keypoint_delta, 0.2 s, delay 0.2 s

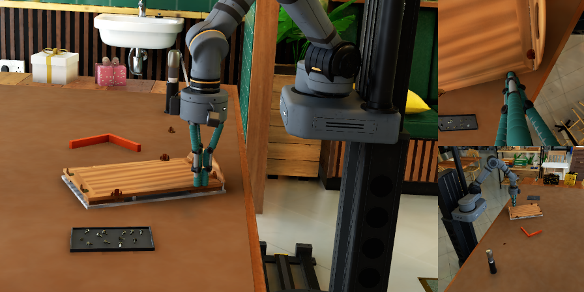R -12 491 1419, 0 100 0, 55 0 84, 5. Base. Camera 528, 2 28 96, 100 -6 0

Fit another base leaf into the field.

R499501501491500488507500513
